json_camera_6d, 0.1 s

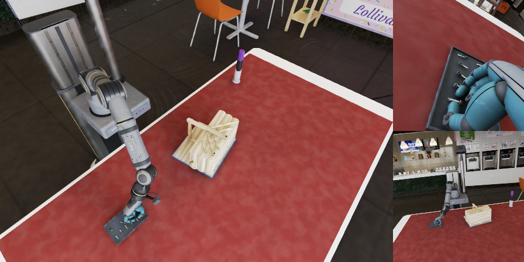R -238 352 919, 14 76 64, -86 42 -31, 3, tips 15 28 91, 15 51 91, 5 37 62. Base. Camera 946, 1 -61 -79
{"arm": {"position": [-0.238, 0.352, 0.919], "rotation": [0.498, 0.501, -0.708, -0.855, 0.418, -0.306], "gripper": 0.003, "thumb": [0.015, 0.028, 0.091], "index": [0.015, 0.051, 0.091], "middle": [0.005, 0.037, 0.062]}, "base": [0.000, 0.000, 0.000]}

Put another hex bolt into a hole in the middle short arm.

{"arm": {"position": [-0.238, 0.353, 0.921], "rotation": [0.498, 0.501, -0.708, -0.855, 0.419, -0.306], "gripper": 0.004, "thumb": [0.015, 0.028, 0.091], "index": [0.015, 0.051, 0.091], "middle": [0.005, 0.037, 0.062]}, "base": [0.000, 0.000, 0.000]}
